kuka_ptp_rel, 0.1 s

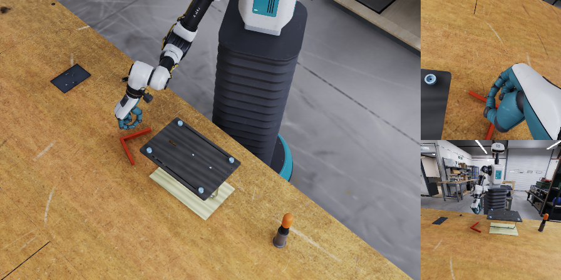R joints 15 23 101 10 -92 56, 483 -376 191, 2 28 -96, 64 -74 -21, 0, tips 18 40 106, 19 52 108, 7 44 68, -10 41 61, -21 40 55. Torso joints 436. Base. Camera 1526 87 1703, -57 -10 -81, -23 97 5

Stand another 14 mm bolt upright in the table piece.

PTP_REL {A1 1.88, A2 -2.91, A3 -1.36, A4 -1.87, A5 1.30, A6 -3.43}
